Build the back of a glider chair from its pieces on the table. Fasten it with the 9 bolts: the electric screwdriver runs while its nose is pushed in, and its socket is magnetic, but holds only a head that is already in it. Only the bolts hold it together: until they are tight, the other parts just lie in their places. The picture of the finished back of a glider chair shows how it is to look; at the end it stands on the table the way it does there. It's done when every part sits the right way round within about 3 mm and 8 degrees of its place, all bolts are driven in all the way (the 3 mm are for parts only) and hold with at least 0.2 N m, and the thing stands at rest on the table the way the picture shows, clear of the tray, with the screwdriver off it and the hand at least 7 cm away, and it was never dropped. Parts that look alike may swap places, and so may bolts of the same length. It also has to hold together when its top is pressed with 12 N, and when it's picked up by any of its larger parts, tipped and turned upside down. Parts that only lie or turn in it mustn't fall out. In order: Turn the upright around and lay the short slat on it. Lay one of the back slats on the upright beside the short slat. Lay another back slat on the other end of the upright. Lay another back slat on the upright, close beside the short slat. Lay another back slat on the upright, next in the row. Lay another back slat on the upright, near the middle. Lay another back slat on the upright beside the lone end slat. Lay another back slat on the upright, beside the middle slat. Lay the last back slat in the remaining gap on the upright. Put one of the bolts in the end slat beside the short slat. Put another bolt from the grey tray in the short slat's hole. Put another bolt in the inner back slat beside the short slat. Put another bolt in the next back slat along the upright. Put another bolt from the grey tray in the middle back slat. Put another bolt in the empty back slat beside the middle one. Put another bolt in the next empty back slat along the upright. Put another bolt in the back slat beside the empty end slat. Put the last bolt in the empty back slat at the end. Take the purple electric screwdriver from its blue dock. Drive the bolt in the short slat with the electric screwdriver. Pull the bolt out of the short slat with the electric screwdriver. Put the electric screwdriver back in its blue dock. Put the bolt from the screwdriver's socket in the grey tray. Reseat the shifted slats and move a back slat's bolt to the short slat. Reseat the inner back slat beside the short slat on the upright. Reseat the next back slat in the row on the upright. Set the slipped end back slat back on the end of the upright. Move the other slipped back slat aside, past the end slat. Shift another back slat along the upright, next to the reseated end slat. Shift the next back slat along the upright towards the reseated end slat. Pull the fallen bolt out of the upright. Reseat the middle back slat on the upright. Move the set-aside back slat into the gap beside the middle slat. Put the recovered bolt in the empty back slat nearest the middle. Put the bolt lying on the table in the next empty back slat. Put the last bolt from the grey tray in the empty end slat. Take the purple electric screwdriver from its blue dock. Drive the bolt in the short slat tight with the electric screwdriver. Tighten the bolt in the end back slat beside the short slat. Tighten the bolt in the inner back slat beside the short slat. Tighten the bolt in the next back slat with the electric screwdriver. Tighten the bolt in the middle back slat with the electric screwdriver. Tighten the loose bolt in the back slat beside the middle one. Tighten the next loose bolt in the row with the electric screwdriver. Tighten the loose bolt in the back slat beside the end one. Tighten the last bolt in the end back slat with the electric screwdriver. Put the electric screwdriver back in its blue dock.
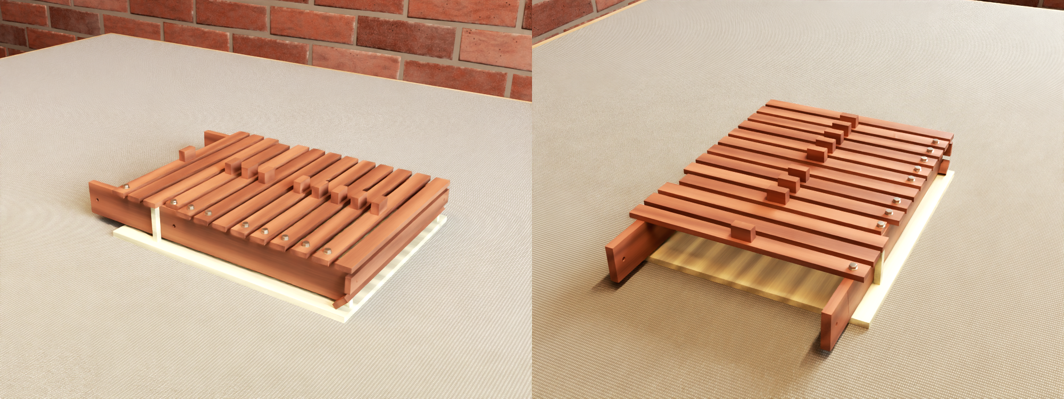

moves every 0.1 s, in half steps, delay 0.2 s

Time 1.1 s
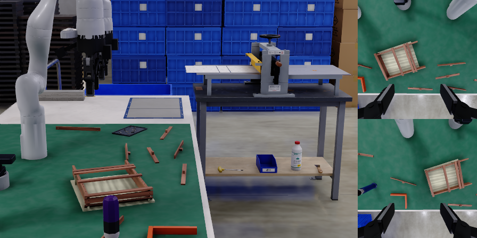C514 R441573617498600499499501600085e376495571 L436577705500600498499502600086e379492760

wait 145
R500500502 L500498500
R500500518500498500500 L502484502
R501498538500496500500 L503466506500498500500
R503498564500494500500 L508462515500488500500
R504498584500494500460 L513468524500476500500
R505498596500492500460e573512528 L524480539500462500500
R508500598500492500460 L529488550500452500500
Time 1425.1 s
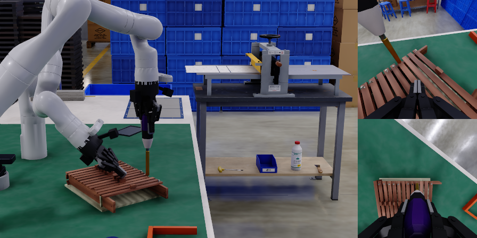C514 R474613674502600502558500419034e427514614 L454647661572570502494510401000e404524701

hold
hold
hold
hold
hold
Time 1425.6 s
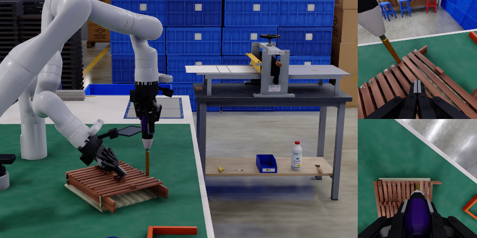C514 R474614674502600502558500419034e427515614 L454647661572570502494510401000e404524701

hold
hold
hold
hold
hold
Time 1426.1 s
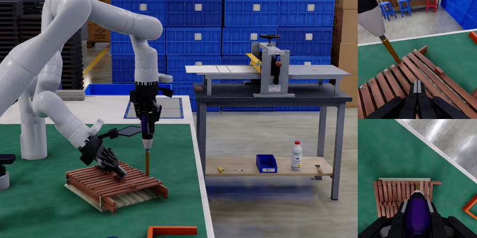C514 R474614674502600502558501419034e427515614 L454647661572570502494510401000e404524701

hold
hold
hold
hold
hold
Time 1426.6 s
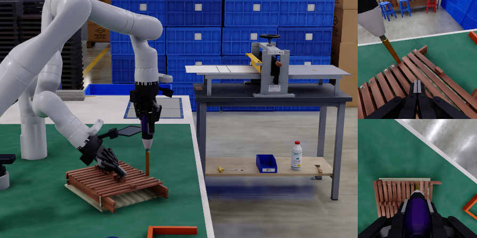C514 R474614674502600502558501419034e427515614 L454647661572570502494510401000e404524701

hold
hold
hold
hold
hold
hold
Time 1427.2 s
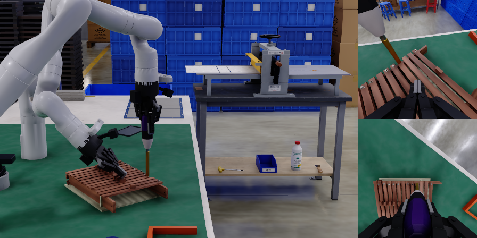C514 R474614674502600502558501419034e427515614 L454647661572570502494510401000e404524701

hold
hold
hold
hold
hold
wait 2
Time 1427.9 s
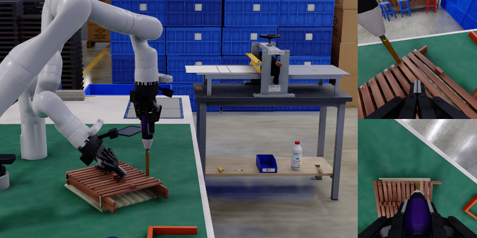C514 R474614674502600502558501419034e427515614 L454647661572570502494510401000e404524701

hold
hold
hold
hold
hold
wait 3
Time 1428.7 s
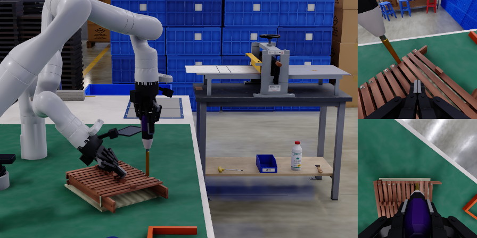C514 R474614674502600502558501419034e427515614 L454647661572570502494510401000e404524701

hold
hold
hold
hold
hold
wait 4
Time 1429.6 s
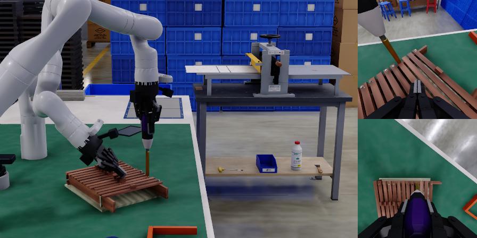C514 R474614674502600502558501419034e427515614 L454647661572570502494510401000e404524701

hold
hold
hold
hold
hold
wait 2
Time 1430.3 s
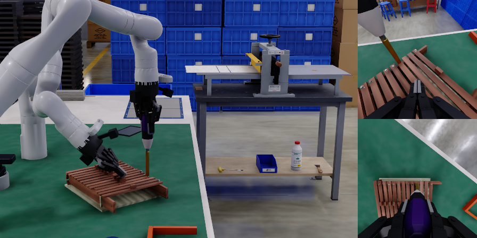C514 R474614674502600502558501419034e427515614 L454647661572570502494510401000e404524701

hold
hold
hold
hold
hold
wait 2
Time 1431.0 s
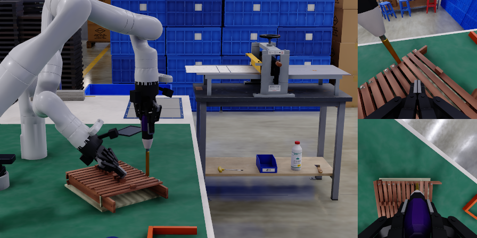C514 R474614674502600502558501419034e427515614 L454647661572570502494510401000e404524701

hold
hold
hold
hold
R500508500
L498504502
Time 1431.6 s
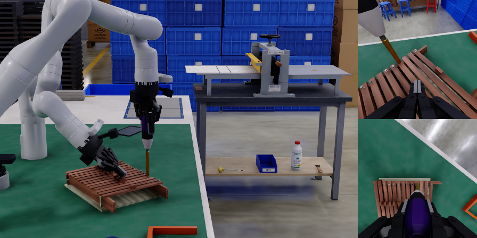C514 R474614674502600502558501419034e427515614 L454647661572570502494510401000e404524701

L498502502
hold
hold
R500508500
hold
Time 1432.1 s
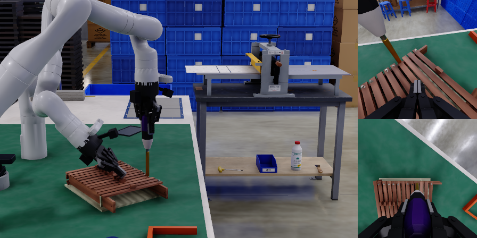C514 R474614674502600502558500419034e427515614 L453647661571570502494510401000e403524701

hold
R500508500
hold
R500508500
hold
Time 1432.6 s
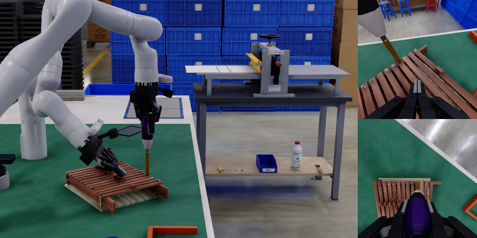C514 R474614674502600502558500419034e427515614 L453647661571570502494510401000e404524701

R500508500
hold
R502508500
hold
R500510500
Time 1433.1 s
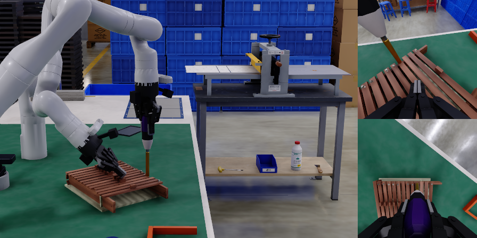C514 R474614674502600502558500419034e427515614 L453647661571570502494510401000e403524701

hold
hold
R502508500
hold
hold
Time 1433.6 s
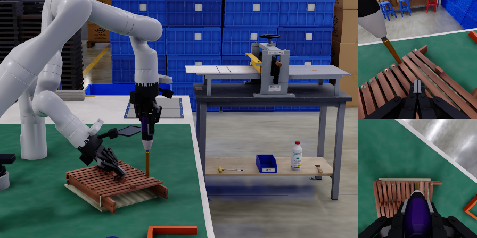C514 R474615674502600502558500419034e427515614 L453647661571570502494510401000e404524701

R500510498
hold
hold
hold
hold
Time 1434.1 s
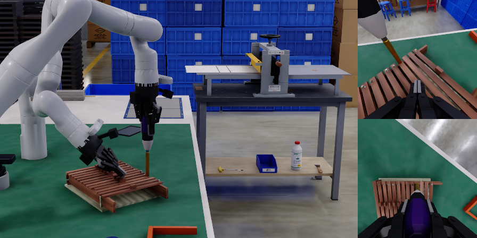C514 R474615674502600502559501419034e427515614 L453647661571570502494510401000e404524701

hold
hold
hold
hold
hold
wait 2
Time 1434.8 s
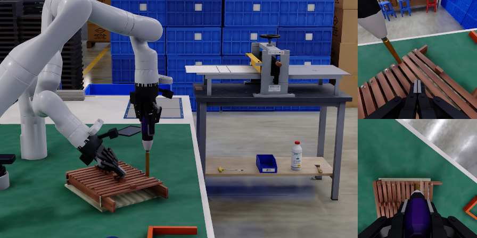C514 R474615674502600502558501419034e427515614 L453647661571570502494510401000e404524701

hold
hold
hold
hold
hold
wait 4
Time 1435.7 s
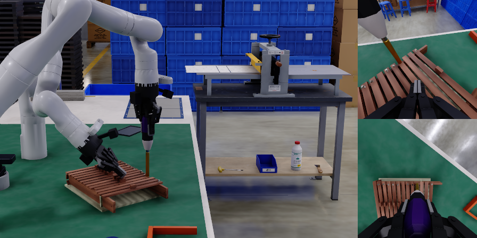C514 R474615674502600502558501419034e427515614 L453647661571570502494510401000e404524701

hold
hold
hold
hold
hold
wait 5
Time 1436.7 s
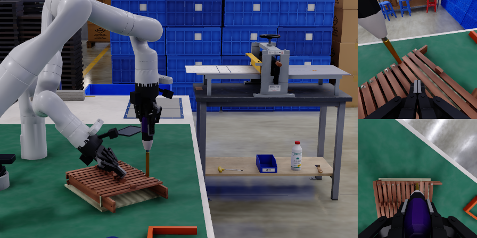C514 R474615674502600502558501419034e427515614 L453647661571570502494510401000e404524701

hold
hold
hold
hold
hold
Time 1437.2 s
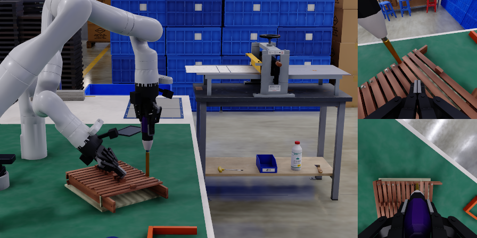C514 R474615674502600502558501419034e427515614 L453647661571570503494510401000e404524701

hold
hold
hold
hold
hold
hold
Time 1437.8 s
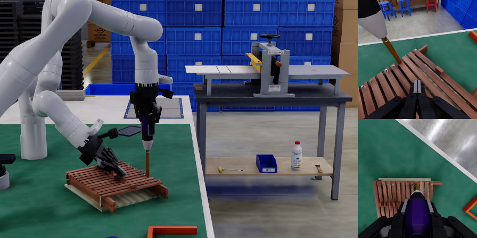C514 R474615674502600502558501419034e427515614 L453647661571570503494510401000e404524701

hold
hold
hold
hold
hold
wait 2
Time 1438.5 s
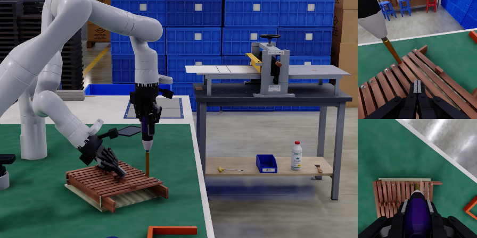C514 R474615674502600502558501419034e427515614 L453647661571570503494510401000e404524701

hold
hold
hold
hold
hold
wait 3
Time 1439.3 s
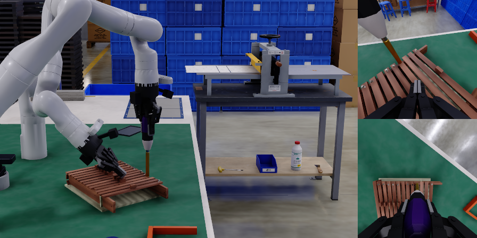C514 R474615674502600502558501419034e427515614 L453647661571570503494510401000e404524701

hold
hold
hold
hold
hold
